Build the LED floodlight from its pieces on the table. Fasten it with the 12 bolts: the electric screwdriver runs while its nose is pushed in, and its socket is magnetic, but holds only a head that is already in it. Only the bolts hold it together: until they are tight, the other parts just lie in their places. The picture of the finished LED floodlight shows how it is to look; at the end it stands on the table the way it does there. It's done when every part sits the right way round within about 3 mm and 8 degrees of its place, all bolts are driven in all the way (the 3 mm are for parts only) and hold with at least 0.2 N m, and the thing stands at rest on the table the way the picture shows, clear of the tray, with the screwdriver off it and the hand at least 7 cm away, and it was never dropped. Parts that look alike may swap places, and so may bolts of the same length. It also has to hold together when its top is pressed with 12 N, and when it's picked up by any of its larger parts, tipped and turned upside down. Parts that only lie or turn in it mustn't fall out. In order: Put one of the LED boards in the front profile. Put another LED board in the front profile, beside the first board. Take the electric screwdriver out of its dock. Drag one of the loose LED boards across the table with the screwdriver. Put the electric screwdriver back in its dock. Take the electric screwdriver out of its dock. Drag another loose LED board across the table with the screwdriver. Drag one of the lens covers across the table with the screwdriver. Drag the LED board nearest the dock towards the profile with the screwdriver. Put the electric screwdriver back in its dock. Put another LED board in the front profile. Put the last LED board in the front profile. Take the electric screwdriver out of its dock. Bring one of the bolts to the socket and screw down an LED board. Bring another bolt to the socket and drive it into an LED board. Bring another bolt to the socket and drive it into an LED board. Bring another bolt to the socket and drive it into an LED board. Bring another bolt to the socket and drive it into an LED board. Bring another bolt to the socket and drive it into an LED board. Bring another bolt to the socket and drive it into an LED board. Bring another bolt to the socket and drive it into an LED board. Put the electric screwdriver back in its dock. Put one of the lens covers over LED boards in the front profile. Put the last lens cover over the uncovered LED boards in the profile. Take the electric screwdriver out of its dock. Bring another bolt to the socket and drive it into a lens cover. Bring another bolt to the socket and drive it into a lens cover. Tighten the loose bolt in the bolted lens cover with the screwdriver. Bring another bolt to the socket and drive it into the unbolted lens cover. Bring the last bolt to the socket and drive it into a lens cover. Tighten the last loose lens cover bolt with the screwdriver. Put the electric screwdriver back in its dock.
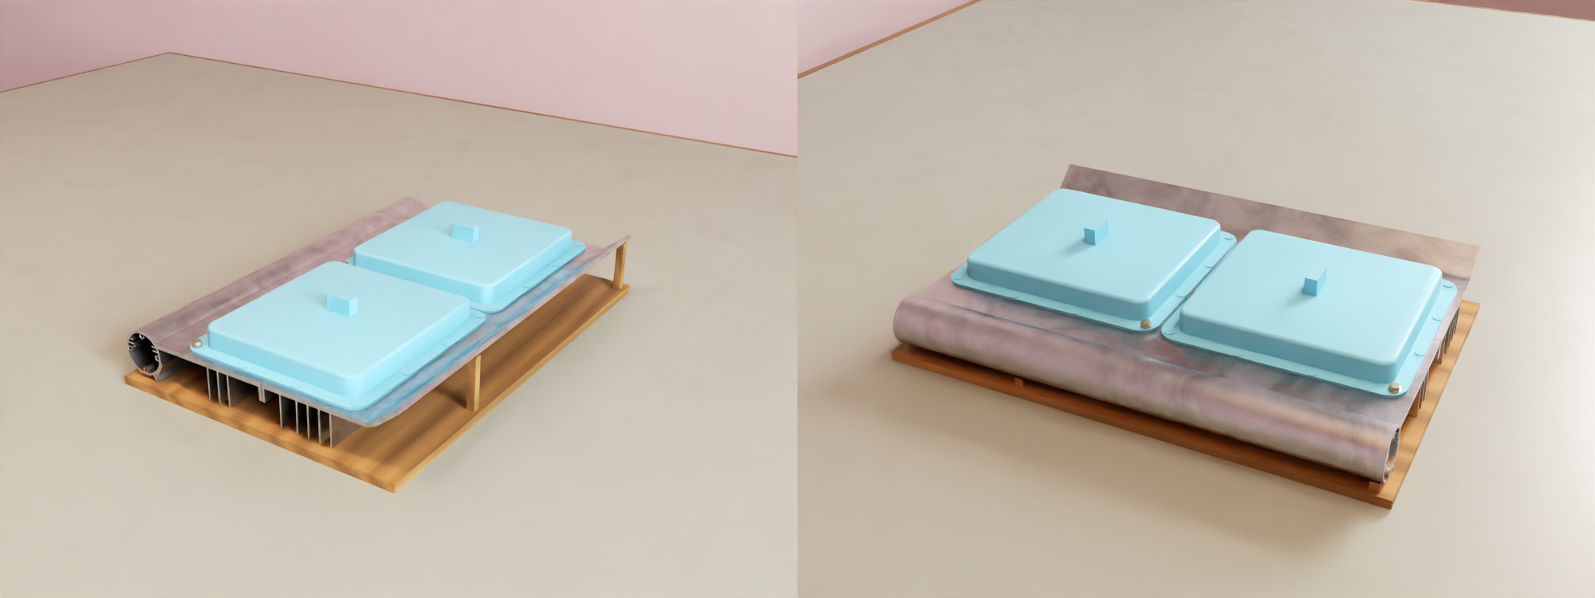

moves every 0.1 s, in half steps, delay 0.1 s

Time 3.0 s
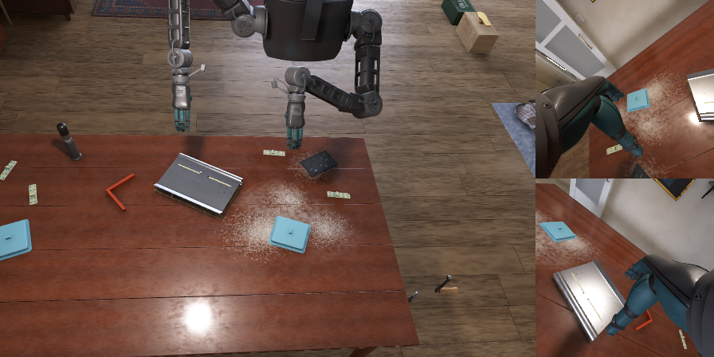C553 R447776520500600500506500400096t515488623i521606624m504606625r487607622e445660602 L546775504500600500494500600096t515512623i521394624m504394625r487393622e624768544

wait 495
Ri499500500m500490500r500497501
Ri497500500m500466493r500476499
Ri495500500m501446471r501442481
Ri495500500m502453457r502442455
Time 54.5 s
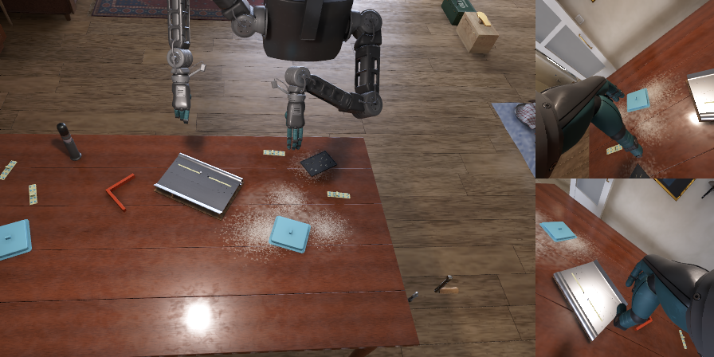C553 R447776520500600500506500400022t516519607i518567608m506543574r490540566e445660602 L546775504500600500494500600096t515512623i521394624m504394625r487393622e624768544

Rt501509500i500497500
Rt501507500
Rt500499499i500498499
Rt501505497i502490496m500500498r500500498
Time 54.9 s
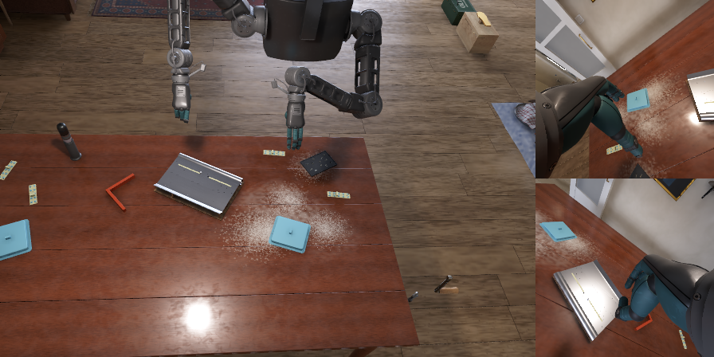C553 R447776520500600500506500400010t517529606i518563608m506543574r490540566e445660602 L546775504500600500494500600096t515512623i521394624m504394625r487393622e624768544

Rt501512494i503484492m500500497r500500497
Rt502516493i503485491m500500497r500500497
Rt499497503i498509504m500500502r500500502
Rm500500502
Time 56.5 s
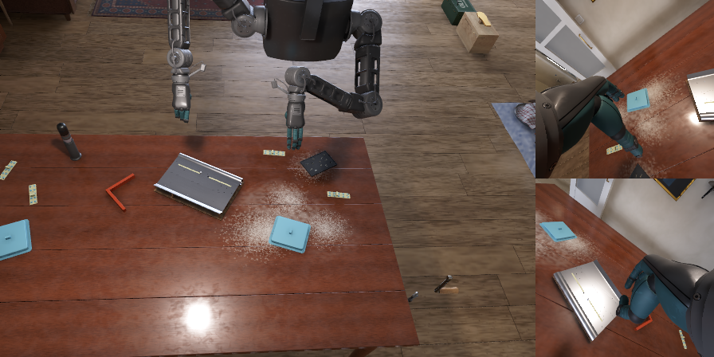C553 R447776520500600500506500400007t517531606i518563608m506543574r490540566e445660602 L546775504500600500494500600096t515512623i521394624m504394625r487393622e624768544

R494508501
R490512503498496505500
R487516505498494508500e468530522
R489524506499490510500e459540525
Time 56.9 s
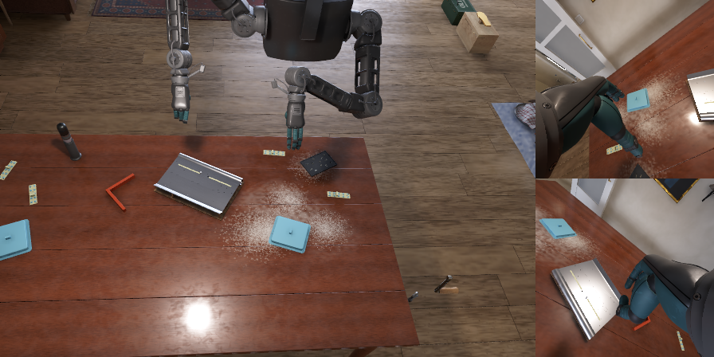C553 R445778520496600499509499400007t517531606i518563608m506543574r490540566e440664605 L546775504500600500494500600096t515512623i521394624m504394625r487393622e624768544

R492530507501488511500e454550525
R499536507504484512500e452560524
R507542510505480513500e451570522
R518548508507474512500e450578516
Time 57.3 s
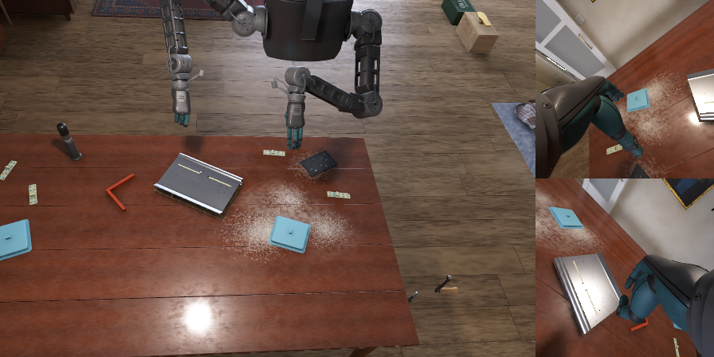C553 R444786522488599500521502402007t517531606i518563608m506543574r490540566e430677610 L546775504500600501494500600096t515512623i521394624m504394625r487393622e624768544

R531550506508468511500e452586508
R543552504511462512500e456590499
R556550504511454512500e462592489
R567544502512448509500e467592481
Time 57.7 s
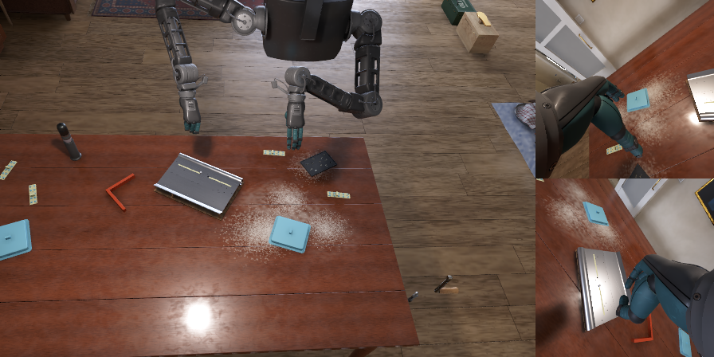C553 R453797523479598502547512412007t517531606i518563608m506543574r490540566e421696610 L546775504500600501494500600096t515512623i521394624m504394625r487393622e624769544

R575538500511444508500e474590473
R580532500508440507500e482584462
R582526501507438508500e488576457
R581518499504436507500
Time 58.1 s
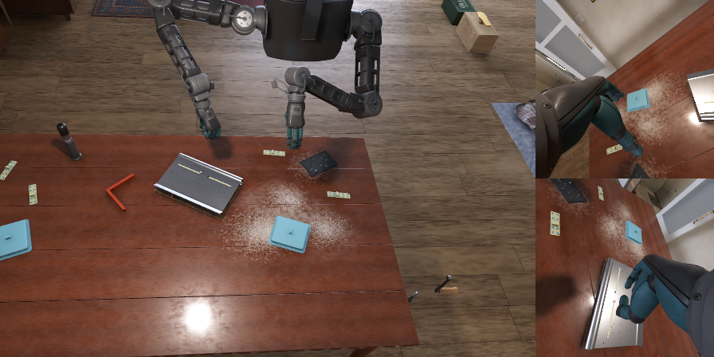C553 R470804523473596498578521441007t517531606i518563608m506543574r490540566e416714603 L545775504500600500494500600096t515512623i521394624m504394625r487393622e624768544

R578512501503438505500
R572504502502442504500
R563502502502448504500
R553500501499454503500
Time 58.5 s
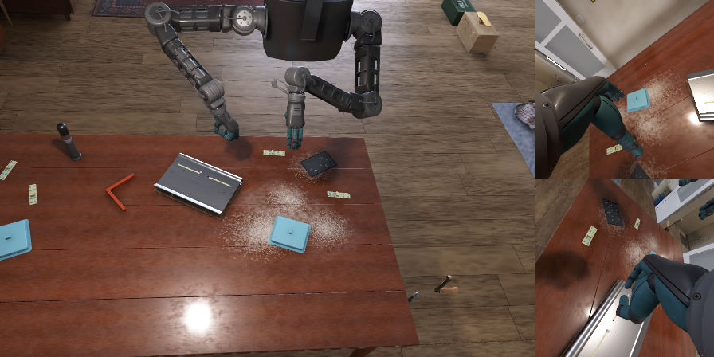C553 R485806523472595488595525480007t517531606i518563608m506543574r490540566e417725593 L546775504501600500494500600096t515512623i521394624m504394625r487393622e624768544

R541498500499464503500e507524467
R529498503499474503500
R519498501500484500500
R508500502500492500500
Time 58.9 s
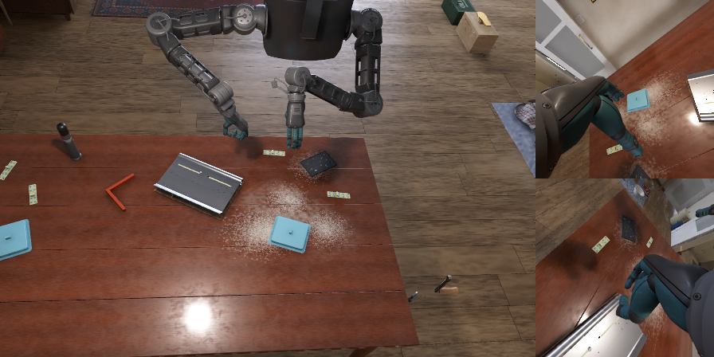C553 R492805523474595481596526499007t517531606i518563608m506543574r490540566e418729588 L545775504500600500494500600096t515512623i521394624m504394625r487393622e624768544

hold
hold
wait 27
R503502501500498500500
R508508507504490503500
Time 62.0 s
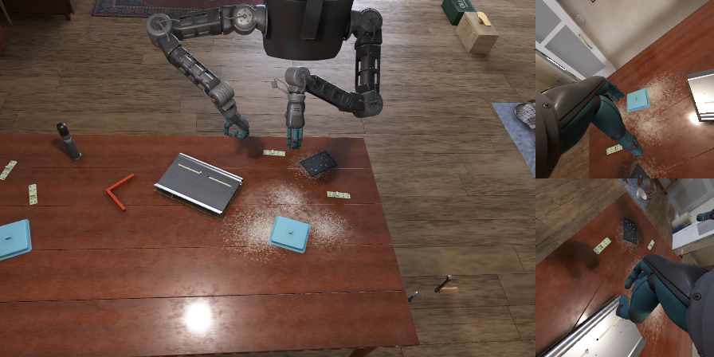C553 R493805523474595481596526502007t517531606i518563608m506543574r490540566e418730587 L546775504500600500494500600096t515512623i521394624m504394625r487393622e625768545

R517516514507478505500
R528522521508466507500
R535526531512452509500e520532453
R541528537516438512500
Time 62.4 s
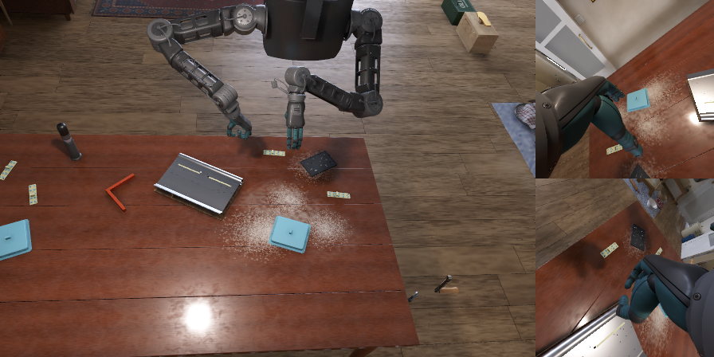C553 R496808526475595481594529517007t517531606i518563608m506543574r490540566e420734583 L546775504500600500494500600096t515512623i521394624m504394625r487393622e624768545

R543524538517426514500e535536426
R543524542518416516500e545532419
R535516540518410517500e554526414
R529510537521406518500e560520413
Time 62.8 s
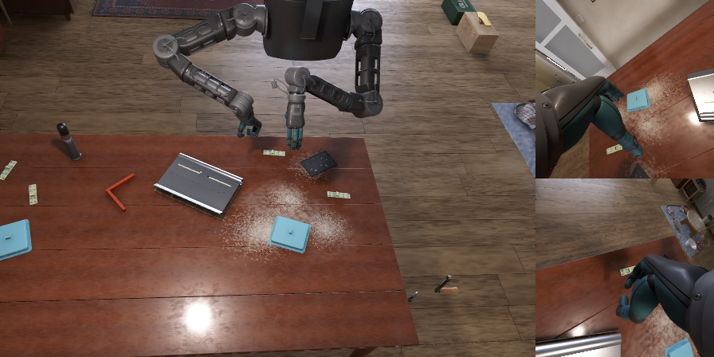C553 R505814534476595478568532566007t517531606i518563608m506543574r490540566e427741569 L546775504501600501494500600096t515512623i521394624m504394625r487393622e624768545

R521504530522406520500e565512415
R511496521522410520500e566502421
R503492514523418522500e565494431
R498488508521428523500e561490440
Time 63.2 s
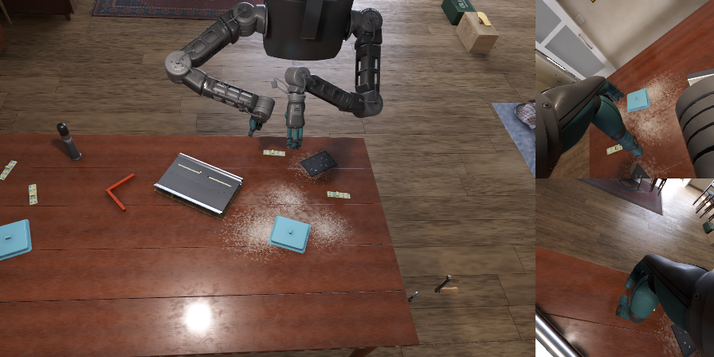C553 R510815541479595477497522597007t517531606i518563608m506543574r490540566e443743547 L546776504501600500494500600096t515512623i521394624m504394625r487393622e624768545

R496486502518442520500
R496488497513456516500e540490465
R496492497510472510500
R496496497506488506500
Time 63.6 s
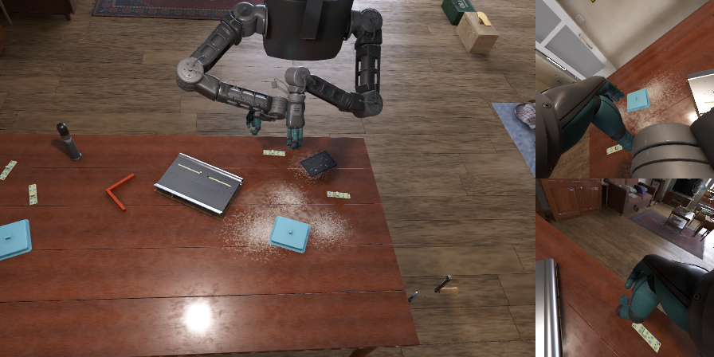C553 R509812542475595479456508590007t517531606i518563608m506543574r490540566e452741539 L546775504501600500494500600096t515512623i521394624m504394625r487393622e624768544

hold
hold
R501500502500500500500
hold
hold
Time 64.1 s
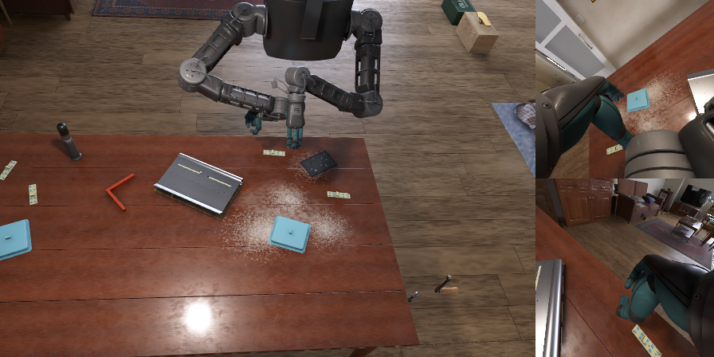C553 R509812542474594480453505588007t517531606i518563608m506543574r490540566e452741539 L546775504500600500494500600096t515512623i521394624m504394625r487393622e624768544

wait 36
L511500494498502496500e513490495
L527502483493502492500e535474488
R502500499 L551504468490504485500t500499500i500501500m500501500r500501500e561454478
L574508456486508478500e578446480
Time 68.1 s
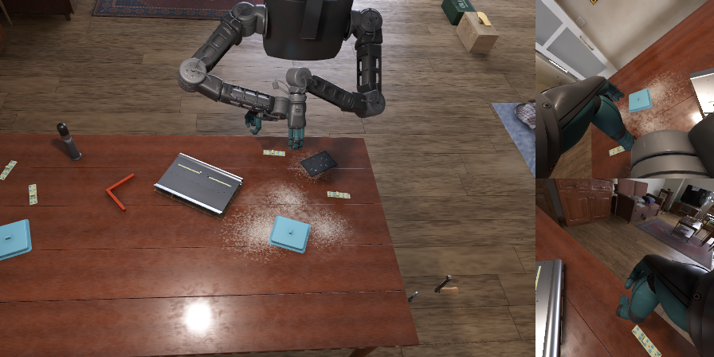C553 R509811542474594480454505588007t517531606i518563608m506543574r490540566e453741539 L550776501505600497495503600096t515512623i521394624m504394625r487393622e631763542

L589506450483510473500t500494502i500504501m500504500r500503500
L592500448483508468500t500499501i500501501m500502500
L594496451483508468500t500498501i500502501m500503500r500503500
L596494455485508467500r500502500e569464510
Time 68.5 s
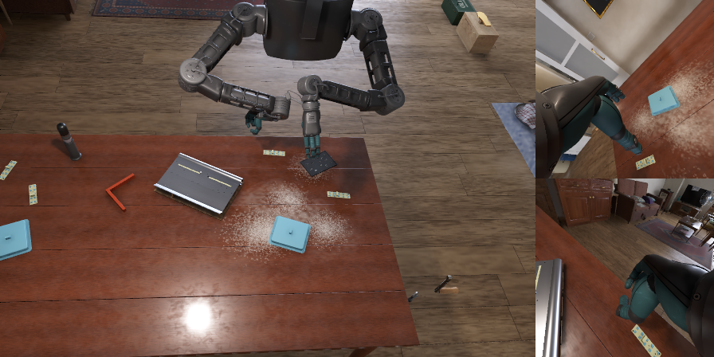C553 R509812542474594480454505588007t517531606i518563608m506543574r490540566e453741539 L569776490525596484503515599096t515509624i521397625m504397625r488396622e647755542

L600492462485508465500t500496501i500504501m500501500r500504500
L600484466485508465500t500483503i500510502m500504500r500503500
L597480473487508464500t500472503i500516503m500508501r500504500
L599478476489506463500t501460499i499522501m500512500e560462522
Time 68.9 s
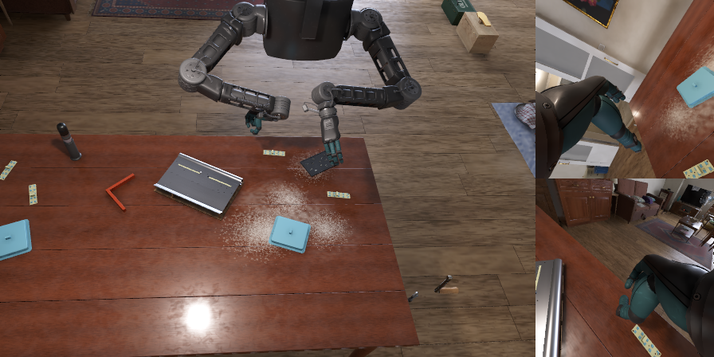C553 R509812542474594480454505588007t517531606i518563608m506543574r490540566e453741539 L589774482544586473513523596086t515502626i521403627m504399625r488400622e658749544

L598478479491506462500t501477498i499513500m500508500r500504500
L600476480492504459500t502481495i500511498m500507500
L601472484493504458500t501494497i500504499
L604464487494502460500t499511500i500495499m500500499r500501500e555460538
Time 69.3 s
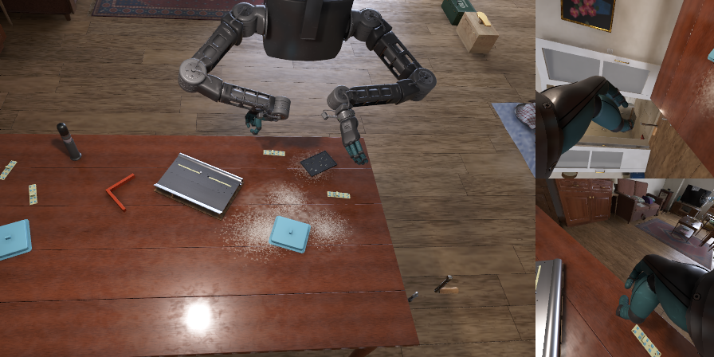C553 R509812542474594480454505588007t517531606i518563608m506543574r490540566e452741539 L614767476567565464526525593030t517464624i520425627m504412626r488405622e674740552

L604462491496502459500t498522502i501494499m500505500r500511500
L603460492497502456500t498532501i501484499m500496500r500503500
L599458499499500455500m500495500
L597454507499500455500
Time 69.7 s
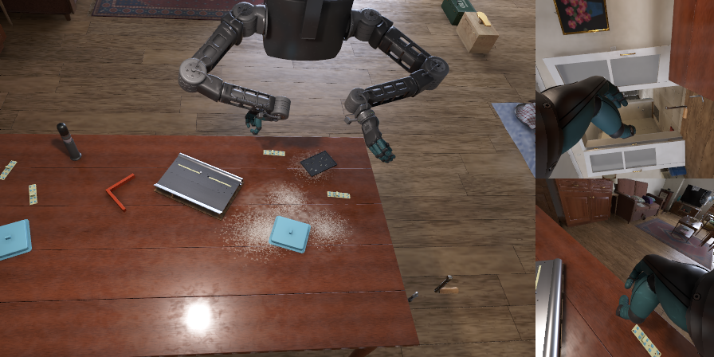C553 R509812542474594480454505588007t517531606i518563608m506543574r490540566e453741539 L637758474583539461534518592063t515490625i521413626m504412626r488410622e685733562

L596456514499498457500e545470558
R500500500 L596458518501496456500
L581462520503498460500
L561472517502498470500
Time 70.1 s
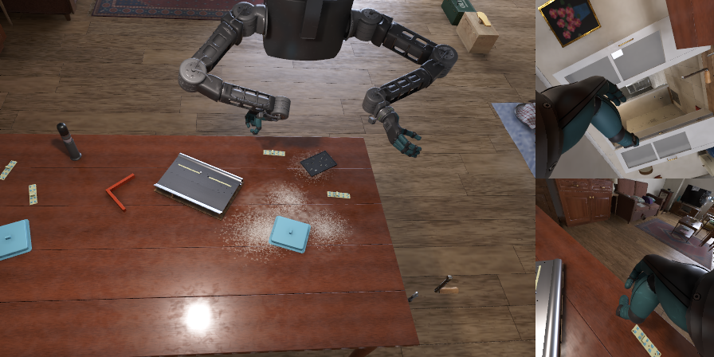C553 R509811542474594480454505588007t517531606i518563608m506543574r490540566e453741539 L655749477592514462537507593075t515498625i521408626m504408625r488408622e692728571

L537482510501498481500
L515492503
hold
hold
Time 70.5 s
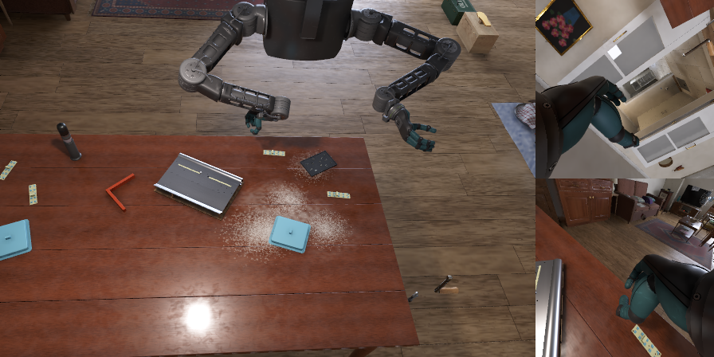C553 R509812542474594480454505588007t517531606i518563608m506543574r490540566e453741539 L664744479593500463537500593075t515498625i521408626m504408625r488408622e695727578

hold
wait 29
R500496500
R500478500e501476493
R504462503500496500500e504458486
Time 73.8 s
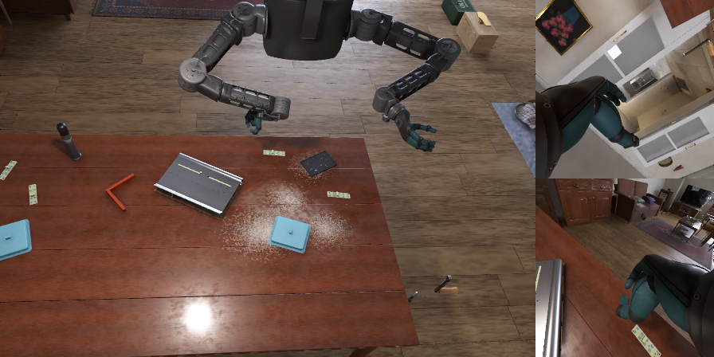C553 R509810542474594481454505588007t517531606i518563608m506543574r490540566e453739539 L665744479593500463537500593075t515498625i521408626m504408625r488408622e695727578

R518462508504484495500e518456479
R538476516510470493500e537460468
R555502522515454490500e567468457
R567526527519440490500e585486456 L500498500e499494498
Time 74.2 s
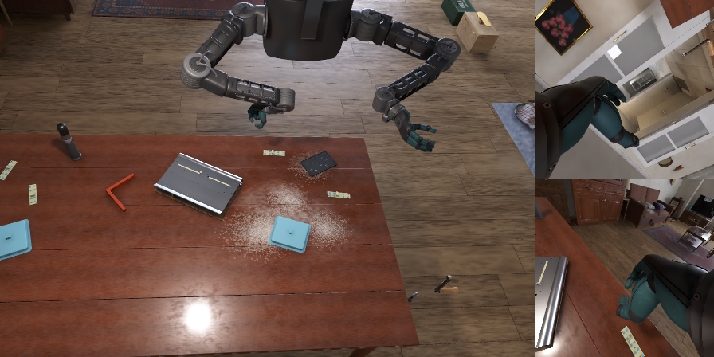C553 R515804544480596481440504580007t517531606i518563608m506543574r490540566e457732535 L664744479593500463537500593075t515498625i521408626m504408625r488408622e695727578

R565536535522434490500e595494462
R558536539523432492500
R543538538522434495500e578516480
R530532538520438498500
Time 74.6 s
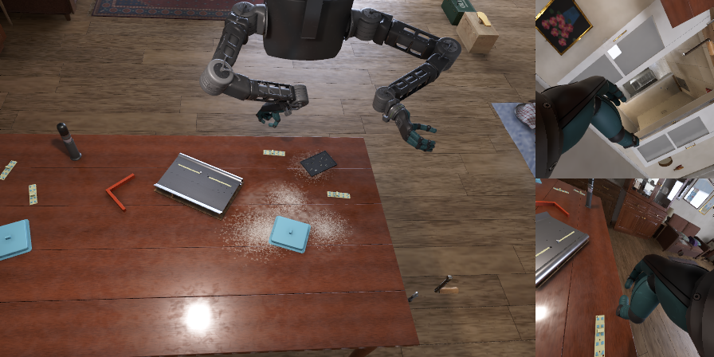C553 R529813553494600493407497537007t517531606i518563608m506543574r490540566e480732525 L664744479593500463537500593075t515498625i521408626m504408625r488408622e695726578

R518524529516450500500
R510518522512464501500
R503510510507482501500
hold
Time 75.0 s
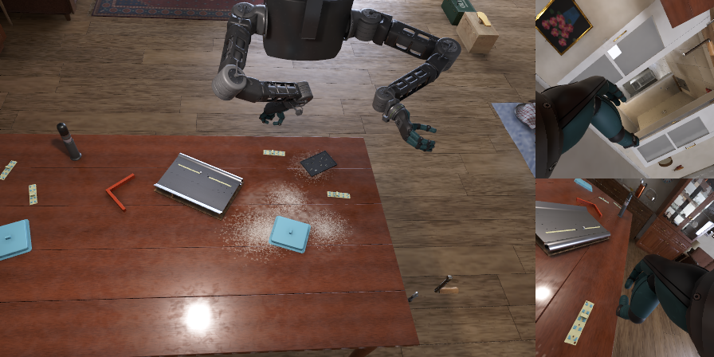C553 R532817558495600500401495509007t517531606i518563608m506543574r490540566e488734524 L664744479593500463537500593075t515498625i521408626m504408625r488408622e695727578

R500500500500500500500
R500500500
hold
hold
hold
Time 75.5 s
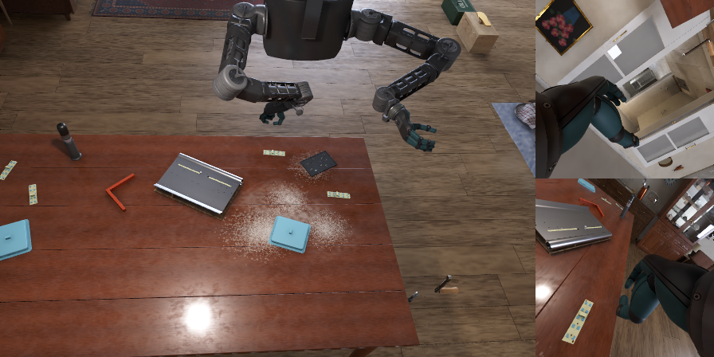C553 R532817558495600500401495509007t517531606i518563608m506543574r490540566e488735524 L664744479593500463537500593075t515498625i521408626m504408625r488408622e695727578

R500506500 L500508500
R500520500e500520500 L500522500e499520498
R500538500e500538500 L500538500e499540498
R501550502e500552500 L500548500e500554500
R500554500e500558500 L500554500e500558500
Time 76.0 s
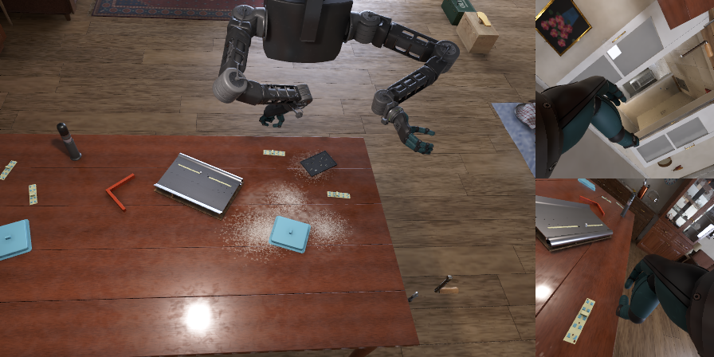C553 R532822558495600500401495509007t517531606i518563608m506543574r490540566e488739524 L664749479593500463537500593075t515498625i521408626m504408625r488408622e695731578

R500560500e500560500 L500558500e500560500
R500558500e501560497 L498560501e499560498
R500552500e501554497 L500552500e501554497
R500540500e500542496 L500540500e501542497
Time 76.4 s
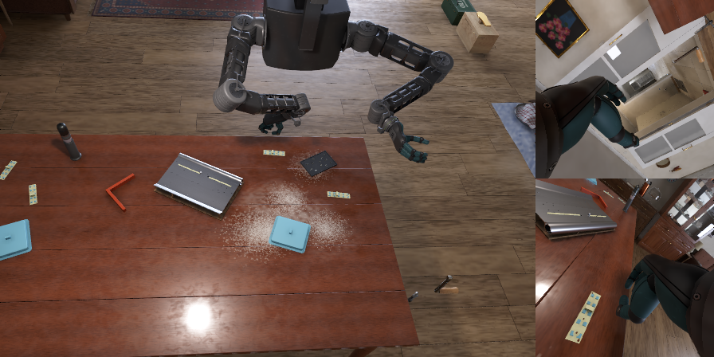C553 R532834558495600501401495509007t517531606i518563608m506543574r490540566e488751525 L664761479593500463537500593075t515498625i521408626m504408625r488408622e695744578

R500526500 L500526500
hold
hold
hold
